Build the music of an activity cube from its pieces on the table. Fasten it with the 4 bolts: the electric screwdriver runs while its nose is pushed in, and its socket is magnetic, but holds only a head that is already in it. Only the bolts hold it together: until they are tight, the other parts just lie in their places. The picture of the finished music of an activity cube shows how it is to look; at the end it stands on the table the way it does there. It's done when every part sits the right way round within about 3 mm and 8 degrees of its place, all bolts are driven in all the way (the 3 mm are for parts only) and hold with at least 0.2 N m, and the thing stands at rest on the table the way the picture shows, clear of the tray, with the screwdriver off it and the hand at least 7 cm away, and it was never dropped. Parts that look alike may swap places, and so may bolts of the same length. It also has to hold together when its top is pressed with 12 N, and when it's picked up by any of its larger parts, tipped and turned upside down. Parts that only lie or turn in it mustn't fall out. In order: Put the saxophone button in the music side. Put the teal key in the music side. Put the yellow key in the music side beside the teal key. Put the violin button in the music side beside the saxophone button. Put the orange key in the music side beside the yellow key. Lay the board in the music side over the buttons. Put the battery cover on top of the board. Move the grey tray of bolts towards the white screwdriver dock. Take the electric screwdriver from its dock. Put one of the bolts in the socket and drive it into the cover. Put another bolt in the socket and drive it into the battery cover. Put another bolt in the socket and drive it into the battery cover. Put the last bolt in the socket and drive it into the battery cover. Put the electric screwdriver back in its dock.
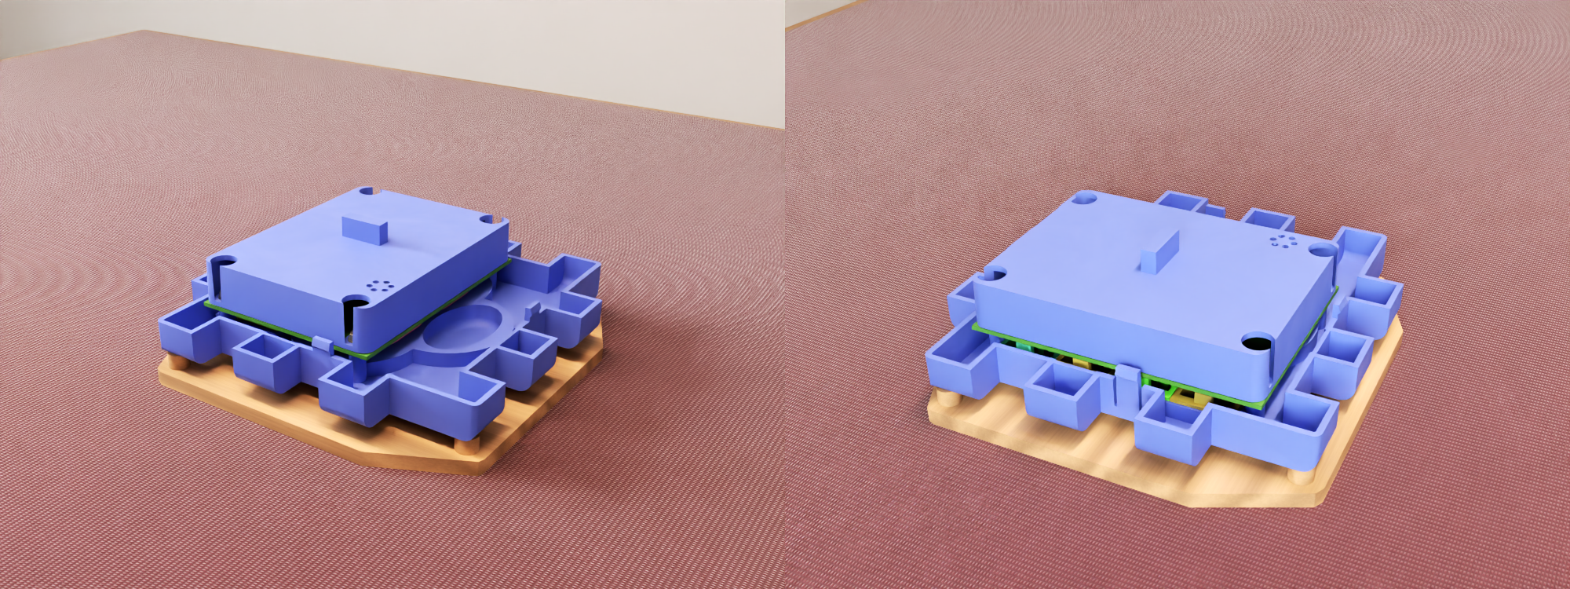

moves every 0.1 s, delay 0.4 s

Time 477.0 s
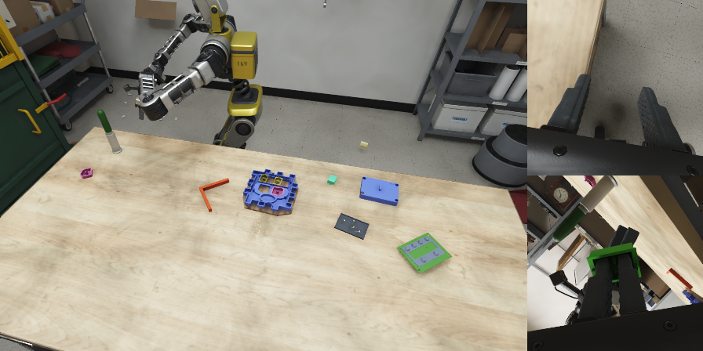C545 R349707619484530406554582517009e397659721 L349722582467594507521500598047e395665510

R499499482500495500500 L505500483501496500500 B501500493
R499499483500496500500 L505500483501496500500 B510500499
R499500486500497500500 L504500486500496500500 B525500501
R498502493500498500500 L501501492 B539500500
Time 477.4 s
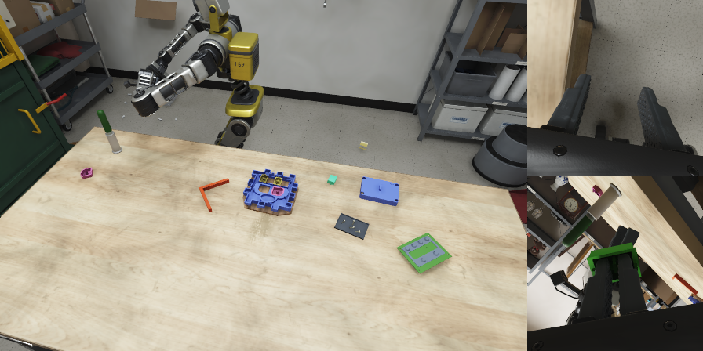C545 R350707625479530407555582514009e406660723 L347722587467594508526501597047e386662514

R498502497 B547500500
B547500500
L500500499 B538500500
B522500499
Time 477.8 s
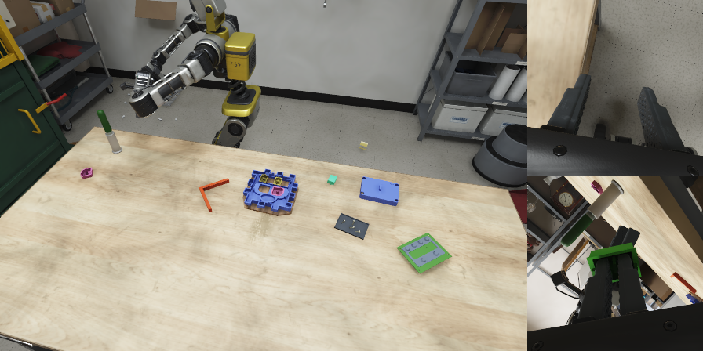C545 R340707621484530406554582517009e393660721 L340722583467594507521500598047e381661511

hold
L502498500500499501500
R501499500500500500500 L501499500
hold
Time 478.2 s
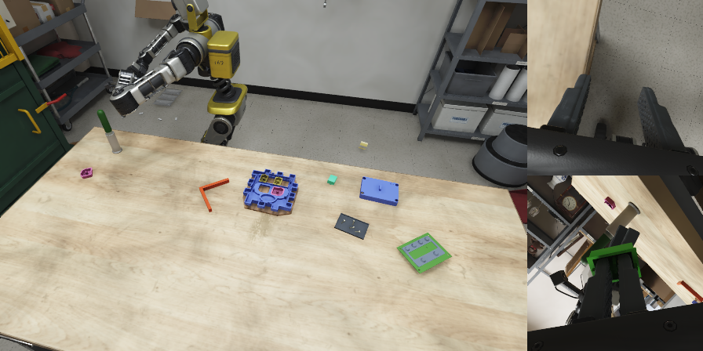C545 R324707624484530406554582517009e379660724 L324722586467594507521500598047e367661514

hold
hold
hold
hold
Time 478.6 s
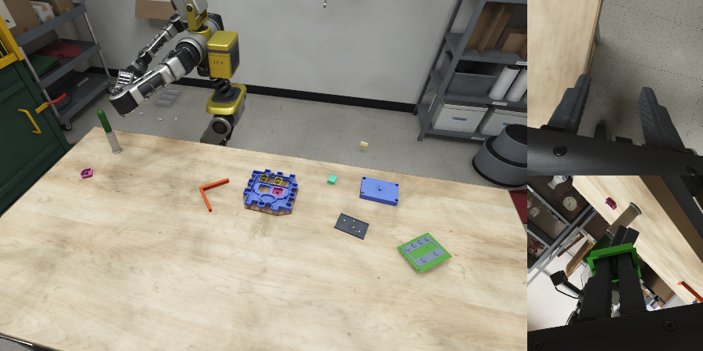C545 R324707624484530406554582517009e378660724 L324722586466594507521500598047e365661514

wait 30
L500498500500500500466
L500493499
L500485498
L500474497
L499464495
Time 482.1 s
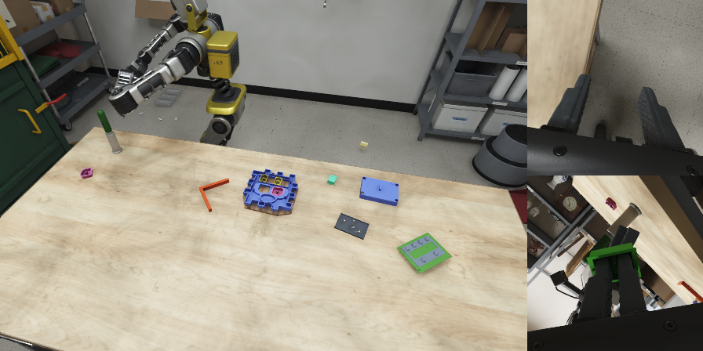C545 R324707624484530406554582517009e378660724 L324722586466594507521500598047e365661515

L498457494500499499500
L498455492500498499500
L499456488501497498500
L499457484501497497500
